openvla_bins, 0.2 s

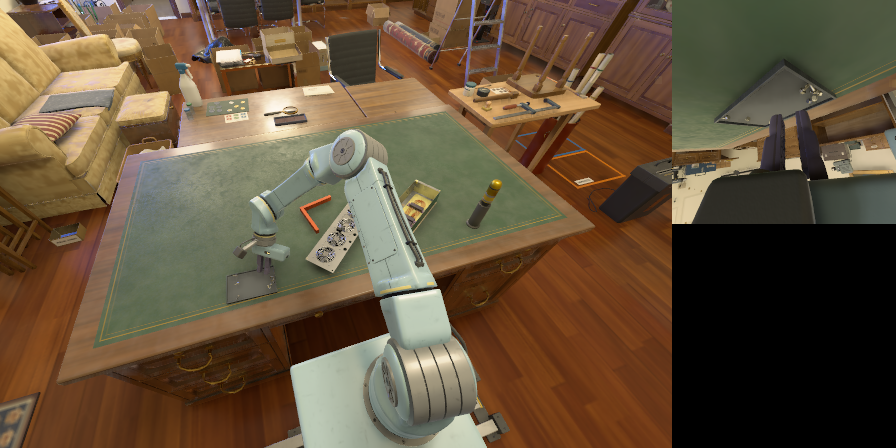R -226 136 829, -16 93 32, 95 24 -22, 12. Base. Camera 1522, 0 -65 -76

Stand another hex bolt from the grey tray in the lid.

112 132 126 112 154 173 43 128 128 128
